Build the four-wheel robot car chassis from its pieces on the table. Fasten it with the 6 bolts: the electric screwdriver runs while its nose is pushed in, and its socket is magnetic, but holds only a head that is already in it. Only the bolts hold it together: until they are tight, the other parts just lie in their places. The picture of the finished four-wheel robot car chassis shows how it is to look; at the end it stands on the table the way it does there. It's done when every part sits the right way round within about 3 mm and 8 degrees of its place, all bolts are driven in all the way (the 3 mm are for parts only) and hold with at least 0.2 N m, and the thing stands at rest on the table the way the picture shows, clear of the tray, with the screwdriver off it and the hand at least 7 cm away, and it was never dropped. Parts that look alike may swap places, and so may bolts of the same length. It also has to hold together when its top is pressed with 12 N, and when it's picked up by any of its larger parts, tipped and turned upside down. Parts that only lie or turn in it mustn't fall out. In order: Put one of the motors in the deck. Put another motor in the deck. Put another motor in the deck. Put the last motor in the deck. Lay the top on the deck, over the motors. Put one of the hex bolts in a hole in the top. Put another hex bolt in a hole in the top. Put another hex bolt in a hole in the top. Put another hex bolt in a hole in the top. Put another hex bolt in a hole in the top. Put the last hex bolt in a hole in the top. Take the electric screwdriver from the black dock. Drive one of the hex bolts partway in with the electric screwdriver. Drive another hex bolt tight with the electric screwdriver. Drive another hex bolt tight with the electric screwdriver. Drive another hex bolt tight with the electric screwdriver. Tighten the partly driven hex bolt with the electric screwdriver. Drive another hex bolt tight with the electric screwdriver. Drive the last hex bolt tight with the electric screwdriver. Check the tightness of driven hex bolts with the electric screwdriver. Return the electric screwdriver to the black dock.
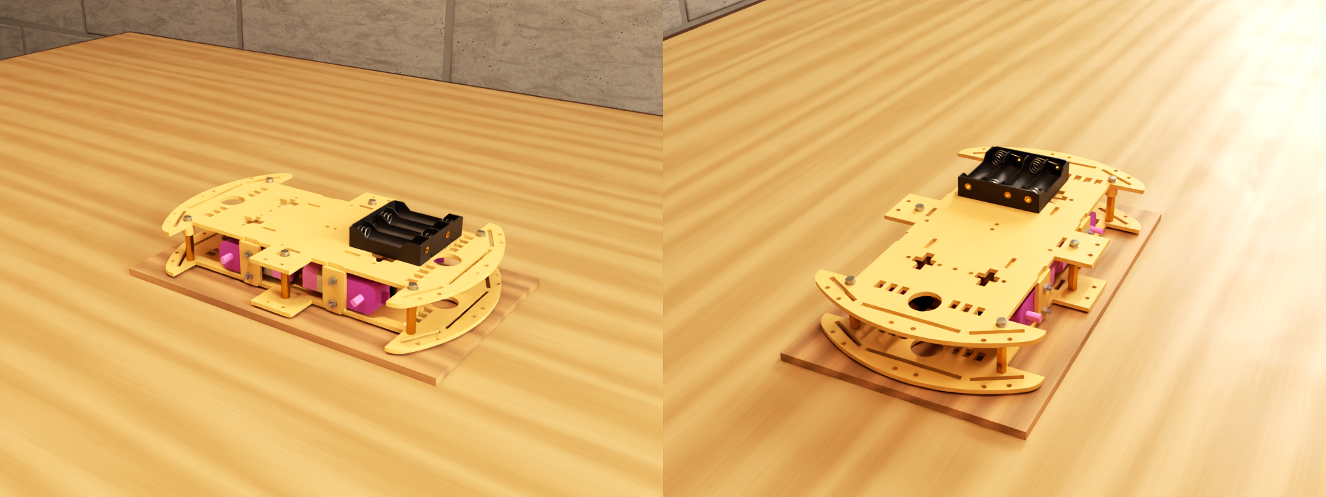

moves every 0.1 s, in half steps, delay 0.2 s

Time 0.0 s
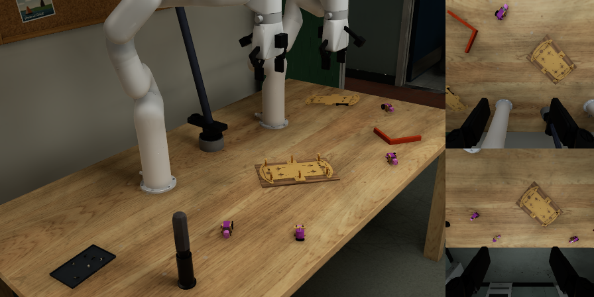C526 R529608593500600500568500573089e425564602 L589619645500600500432500427089e580576749

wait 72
R502510490
R505524478500502500460
R508544462500508500460
R512554454497514500460
R514568445497522500460
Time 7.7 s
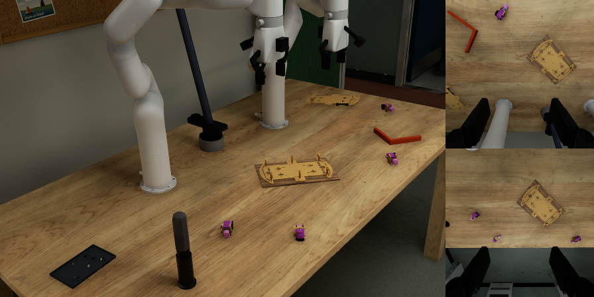C526 R530613589500600500570500572085e425564602 L589619645500600500432500427089e580576749

R516576435497530500467
R516584425497536500500
R517584426496536498500
R520586424495538497500
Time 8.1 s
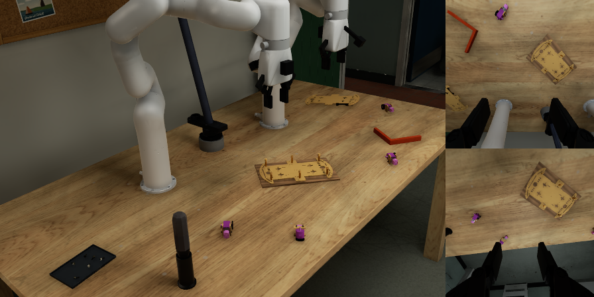C526 R533628576499600498582502557048e430563602 L589619645500600500432500427089e580576749

R521586428495538497500
R521588428493538498500
R519586428495538497500
R517588426495538497500
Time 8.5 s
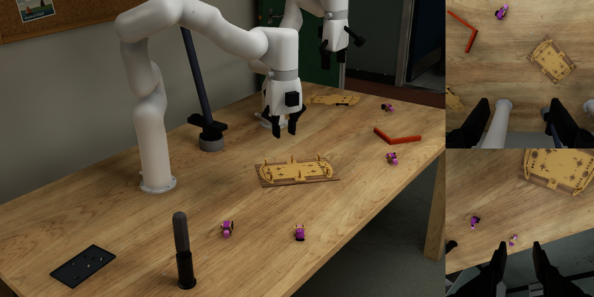C526 R538646560499600495595503532042e440564601 L589619645500600500432500427089e580576749

R518586424495538497500
R523584430495536497500
R522586425495538497500
R518580436496530495500
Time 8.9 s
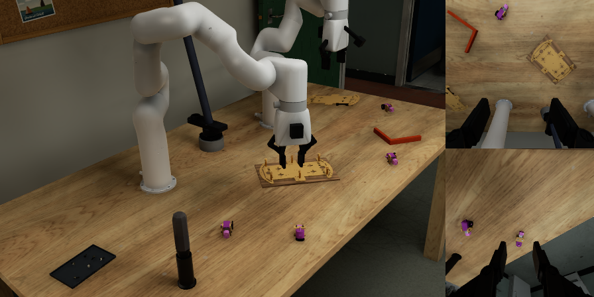C526 R542664545498600492600503505042e455567598 L589619645500600500432500427089e580576749

R514572447496522495500
R506560467496512495500
R502550480497506497500
R500542490
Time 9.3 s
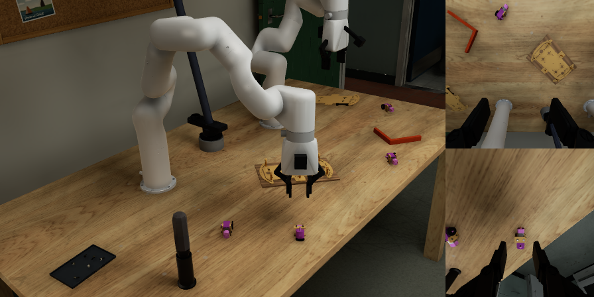C526 R544679534498599490599501488042e466573594 L589619645500600500432500427089e580576749

R502534496e520512502
R502524499
R500518500
R499510498
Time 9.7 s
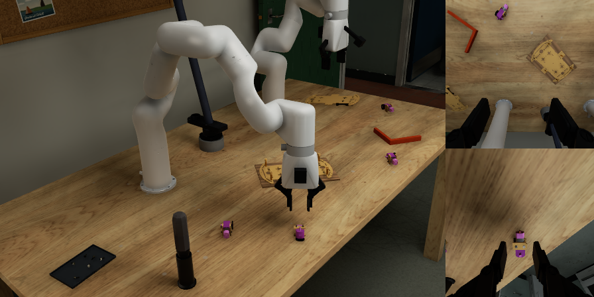C526 R544687533499599490599500488042e470575593 L589619645500600500432500427089e580576749

hold
R501500502
hold
hold
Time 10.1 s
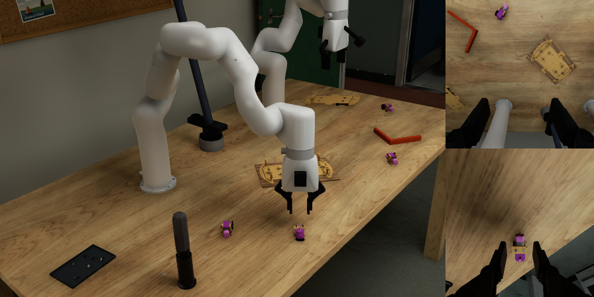C526 R544688533499599490599500488042e471575593 L589619645500600500432500427089e580576749

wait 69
R500502500
R499516498
R497534497500498500500
R496542495500496500500
R499536496
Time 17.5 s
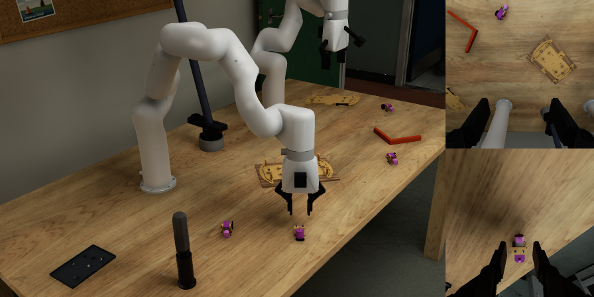C526 R544690533499599490599500488042e471576593 L589619645500600500432500427089e580576749

R502526496500498500500
R500524500
R500516497
R500514497
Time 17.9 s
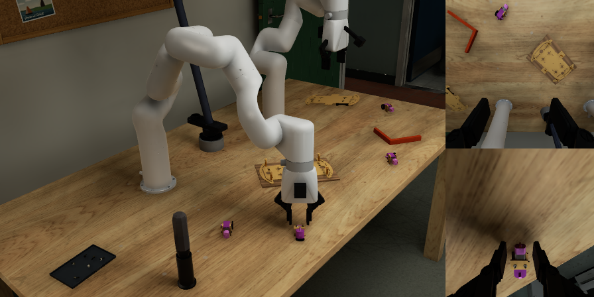C526 R544698532499599490599500490042e475579591 L589619645500600500432500427089e580576749

R500510497
R500508497
hold
hold
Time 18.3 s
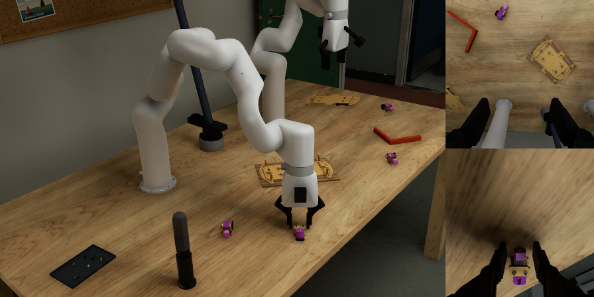C526 R544700531499599490599500490042e477580590 L589619645500600500432500427089e580576749

hold
R500500500500500500460
R500500500500500500460
R500500500500500500460
R500500500500500500461
